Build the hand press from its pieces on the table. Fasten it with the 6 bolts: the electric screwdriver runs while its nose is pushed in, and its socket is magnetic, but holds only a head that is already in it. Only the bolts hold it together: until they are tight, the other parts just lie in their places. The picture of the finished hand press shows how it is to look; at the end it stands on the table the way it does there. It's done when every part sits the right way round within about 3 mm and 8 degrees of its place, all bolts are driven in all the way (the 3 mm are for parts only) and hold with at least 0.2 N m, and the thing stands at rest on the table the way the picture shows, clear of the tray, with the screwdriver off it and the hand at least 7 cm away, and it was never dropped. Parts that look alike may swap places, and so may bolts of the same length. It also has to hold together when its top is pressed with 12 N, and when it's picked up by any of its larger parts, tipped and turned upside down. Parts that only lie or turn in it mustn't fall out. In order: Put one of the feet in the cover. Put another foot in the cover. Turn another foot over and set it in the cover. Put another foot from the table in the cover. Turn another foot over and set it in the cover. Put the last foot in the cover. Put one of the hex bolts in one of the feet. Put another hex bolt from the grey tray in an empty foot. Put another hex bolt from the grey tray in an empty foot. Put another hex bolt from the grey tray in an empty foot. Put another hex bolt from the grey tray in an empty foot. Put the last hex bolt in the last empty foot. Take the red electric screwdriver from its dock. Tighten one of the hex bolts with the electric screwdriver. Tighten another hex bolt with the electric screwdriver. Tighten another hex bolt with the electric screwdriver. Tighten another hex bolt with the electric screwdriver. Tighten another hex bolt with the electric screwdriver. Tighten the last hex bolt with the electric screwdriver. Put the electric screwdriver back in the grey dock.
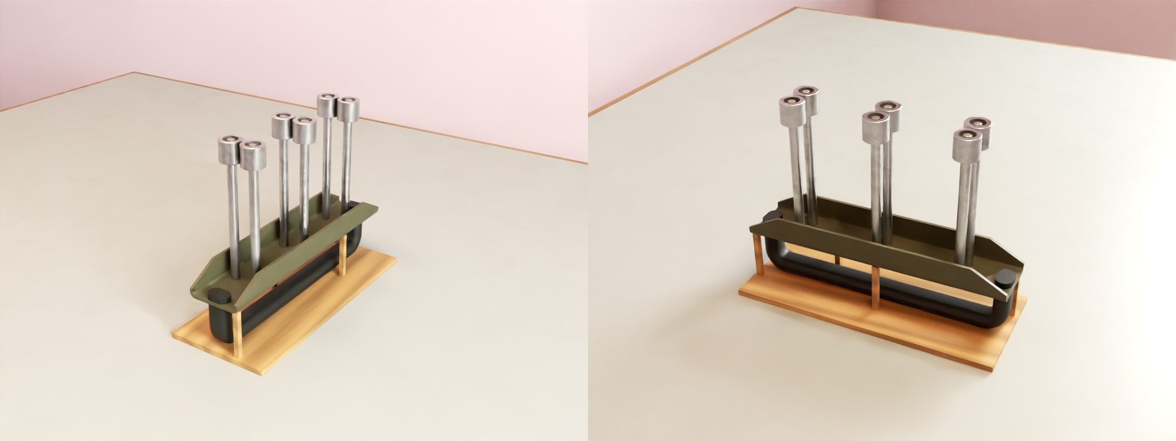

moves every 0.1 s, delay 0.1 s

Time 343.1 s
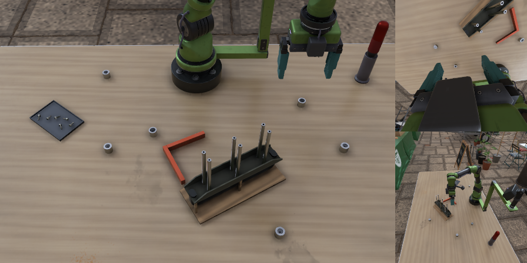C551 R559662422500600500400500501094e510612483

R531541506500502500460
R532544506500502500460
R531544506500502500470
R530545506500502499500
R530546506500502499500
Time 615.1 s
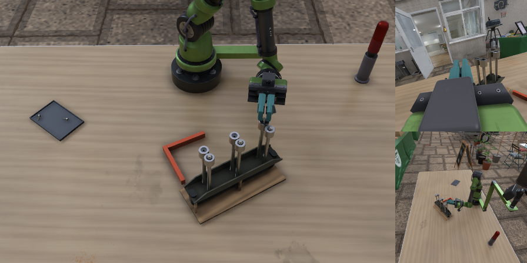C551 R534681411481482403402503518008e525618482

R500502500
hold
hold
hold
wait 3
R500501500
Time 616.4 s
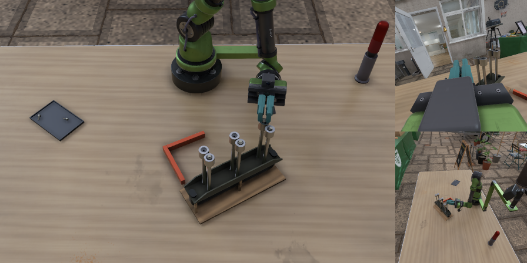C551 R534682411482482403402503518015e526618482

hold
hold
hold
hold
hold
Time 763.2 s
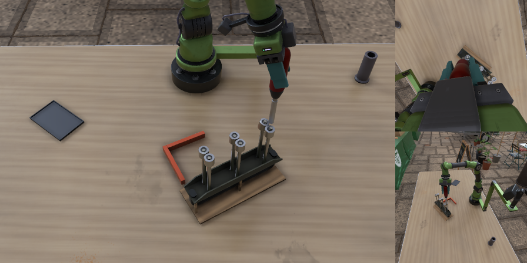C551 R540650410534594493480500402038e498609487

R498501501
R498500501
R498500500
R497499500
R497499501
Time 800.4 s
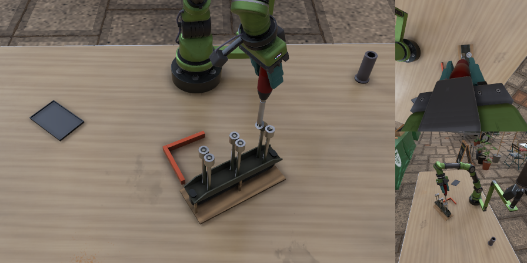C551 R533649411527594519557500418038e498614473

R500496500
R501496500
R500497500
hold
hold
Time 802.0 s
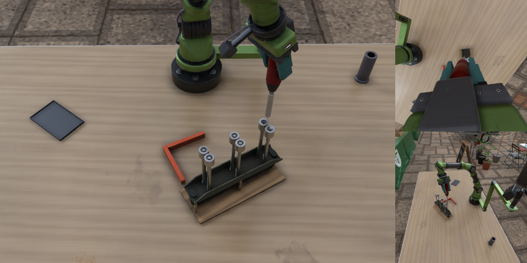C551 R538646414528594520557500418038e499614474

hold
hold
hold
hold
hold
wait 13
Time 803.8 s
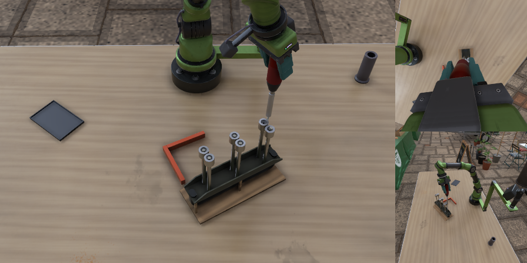C551 R538646414528594520557500418038e499614474

hold
hold
hold
hold
hold
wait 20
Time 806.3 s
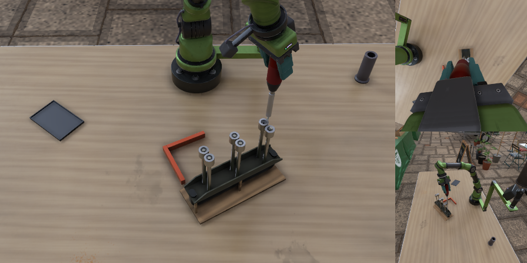C551 R538646414528594520557500418038e499614474

hold
R498500499
R495500497
R492502495
R491503494
R491504494
R492504495
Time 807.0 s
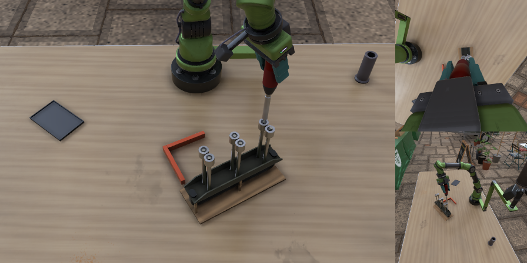C551 R535648412528594520557500418038e498614473

R494505496
R497504498
R499503499
R500504499
R500505500
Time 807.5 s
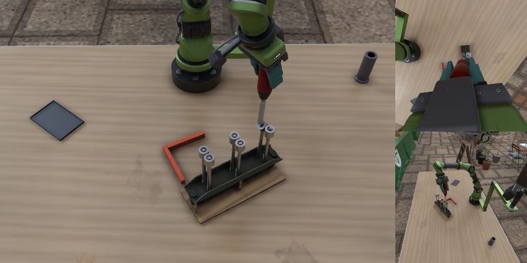C551 R533649411528594520557500418038e498614472

R501504501
hold
R501503501
R502503502
R503502502
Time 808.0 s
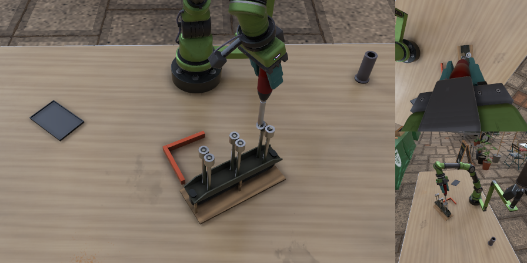C551 R533650411528594519557500418038e498614473

hold
R502502502
R501502501
R500501500
R500499500
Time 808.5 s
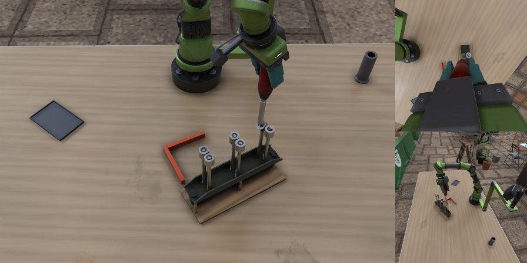C551 R533649411527594519557500418038e498614473

R501497500
R501497500
hold
hold
hold
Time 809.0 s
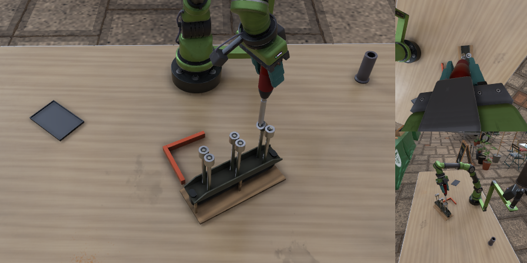C551 R533648411528594520557500418038e498614472

hold
hold
R501498501
R503496503
R507495505
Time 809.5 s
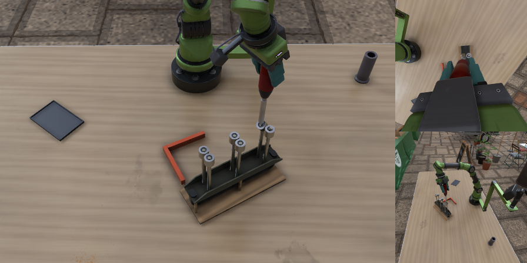C551 R534648411528594520557500418038e498614472

R511494509
R511495509
R507497506
R503500503
R501500501
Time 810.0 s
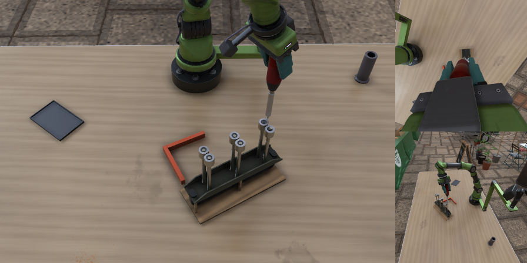C551 R538647415528594520557500418038e499613475

hold
hold
hold
hold
R500499500
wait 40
R498499499
R494500497
R491501494
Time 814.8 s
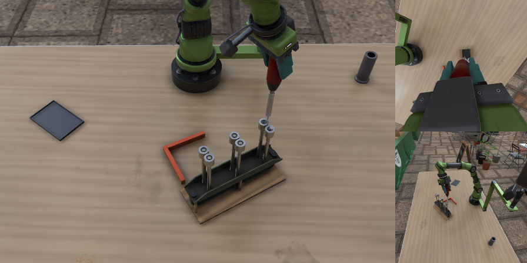C551 R537647414528594520557500418038e499613475

R490502493
R491503493
R492505494
R494505496
R497504498
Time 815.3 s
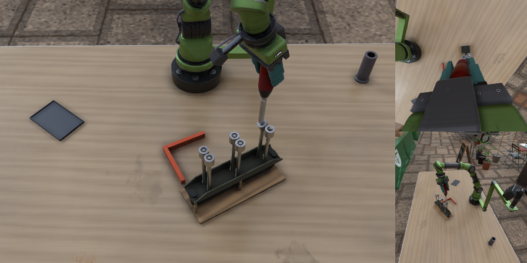C551 R533649411528594520557500418038e498614473

R499504499
R499505499
R500504500
R501504501
hold
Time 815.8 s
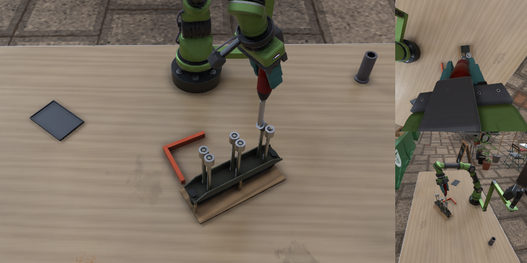C551 R533650411528594519557500418038e498614473

R501503501
R502502501
R503502501
R503502501
hold
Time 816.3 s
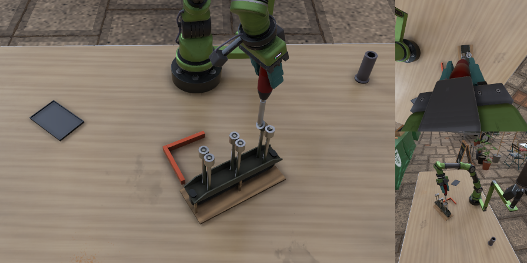C551 R533650411527594519557500418038e498614473

R501501501
R500500500
R500498500
R500497500
R500497500
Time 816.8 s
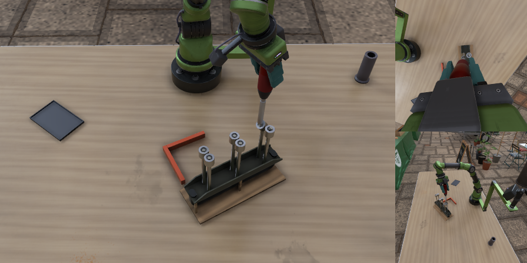C551 R533649411528594520557500418038e498614473

R500497500
hold
hold
hold
hold
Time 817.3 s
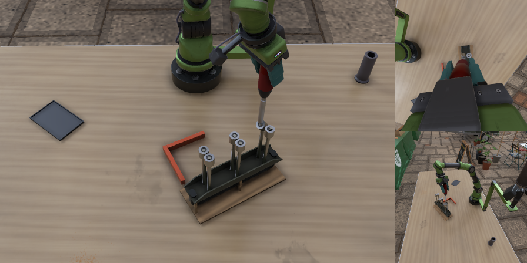C551 R533648411528594520557500418038e498614472

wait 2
R500498500
R500497500
R500497500
R499497500
R500497500
R500497500
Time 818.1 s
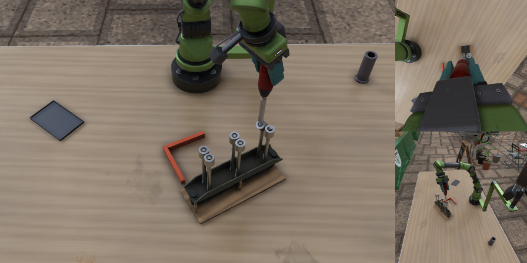C551 R533647411528594520557500418038e498614472

hold
hold
hold
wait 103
R501499501
R502499501
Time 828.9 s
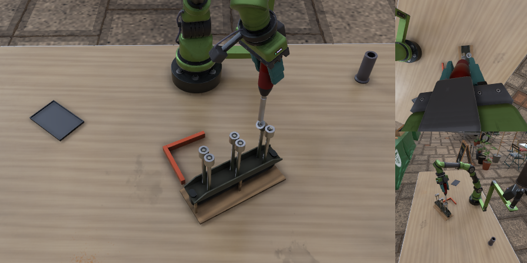C551 R533647411528594520557500418038e498614472

R502500501
R502500501
R502499502
hold
R501499501
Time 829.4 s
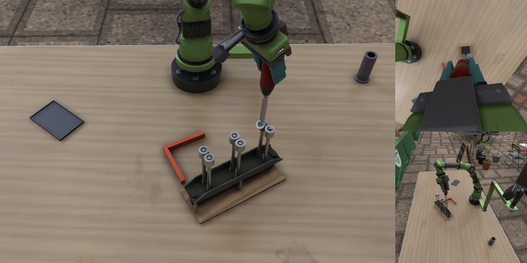C551 R534647412528594520557500418038e499614473

R501499502
hold
R501499501
R501499500
R501499500
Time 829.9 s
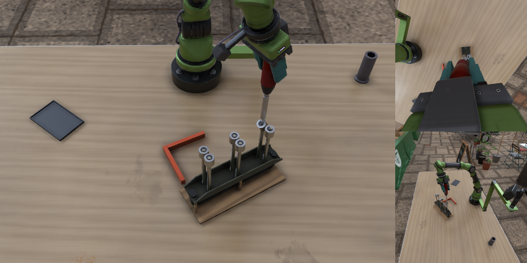C551 R535647413528594519557500418038e499614473

hold
hold
hold
R500499500
hold
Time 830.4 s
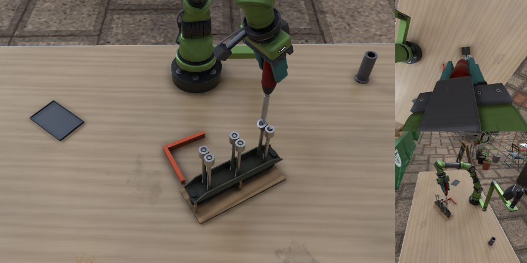C551 R535647412528594520557500418038e499614473

hold
hold
hold
hold
hold
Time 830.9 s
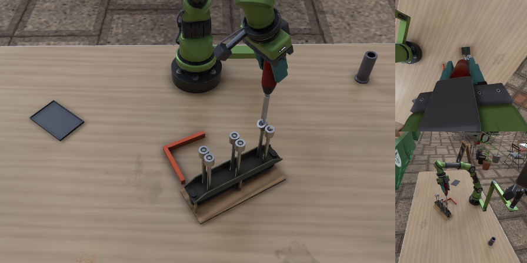C551 R535647412528594520557500418038e499614473

hold
hold
hold
hold
hold
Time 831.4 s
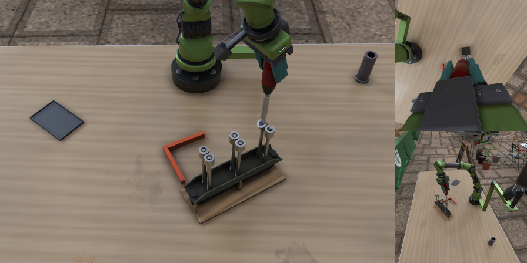C551 R535647412528594520557500418038e499614473

hold
hold
hold
hold
hold
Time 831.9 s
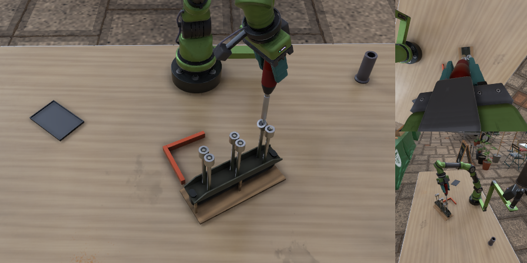C551 R535647412528594520557500418038e499614473

hold
hold
hold
hold
hold
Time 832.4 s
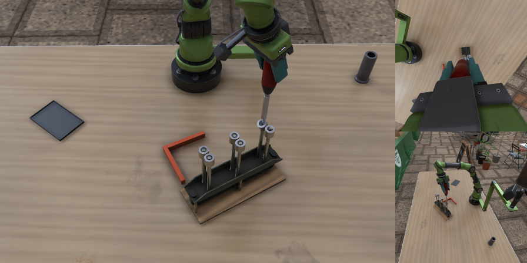C551 R535647412528594520557500418038e499614473

hold
hold
hold
hold
hold
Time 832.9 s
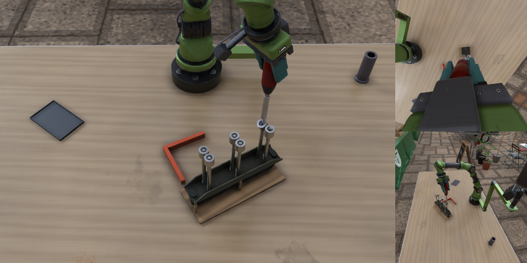C551 R535647412528594520557500418038e499614473

hold
hold
hold
hold
hold
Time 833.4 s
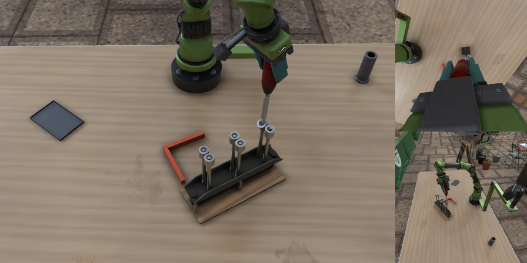C551 R535647412528594520557500418038e499614473

hold
hold
hold
hold
hold
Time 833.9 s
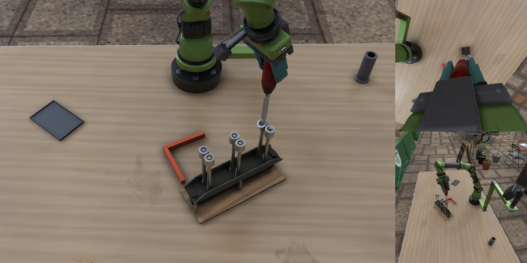C551 R535647412528594520557500418038e499614473

hold
hold
hold
R501499500
hold
R502500501
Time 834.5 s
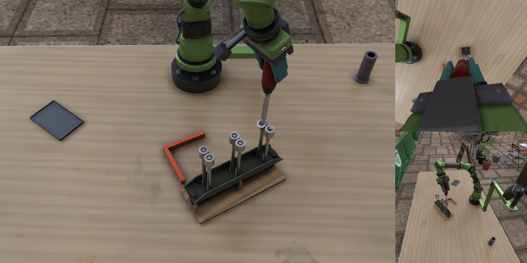C551 R535647412528594520557500418038e499614473

R502500501
R502499501
R501499501
R501500502
R501501502
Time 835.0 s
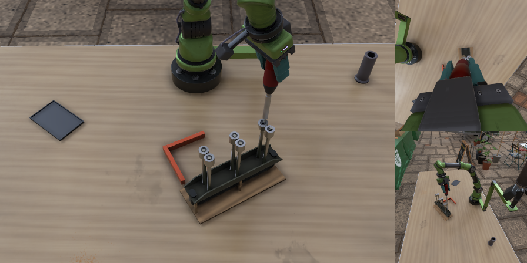C551 R536647413528594520557500418038e499614474

hold
R501500500
R502500500
hold
hold
